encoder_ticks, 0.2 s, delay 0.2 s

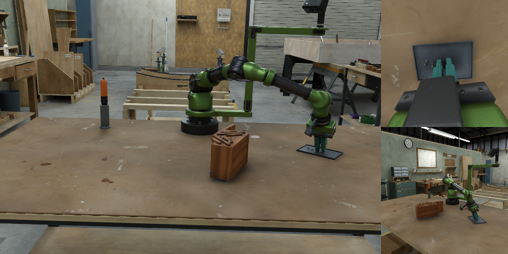R joints -22 69 58 69 -55 75 -99, 276 462 19, -31 20 -93, 54 84 0, 11. Camera 1688 -30 473, -97 -1 -26, -1 100 3
1798,2832,2703,2836,1419,2899,927,11

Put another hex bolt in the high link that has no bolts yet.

1797,2836,2702,2835,1420,2900,926,0
